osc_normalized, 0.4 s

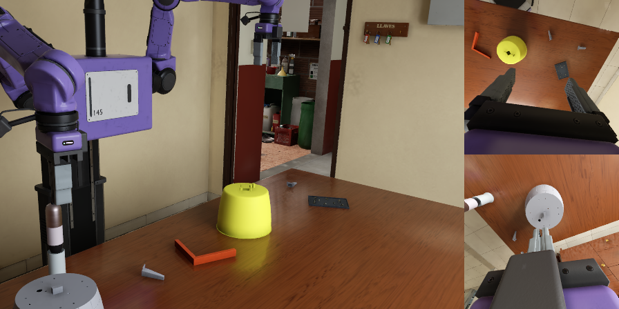R 580 -481 322, 0 0 -100, 97 -25 0, 4. L 405 426 522, 0 0 -100, 0 100 0, 94. Base. Camera 1289 -927 619, -58 77 -26, 79 61 4

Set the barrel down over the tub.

[0.012, -0.046, -0.287, 0.000, 0.000, 0.000, 0.60, 0.000, 0.000, 0.000, 0.000, 0.000, 0.000, -1.00, 0.000, 0.000, 0.000]
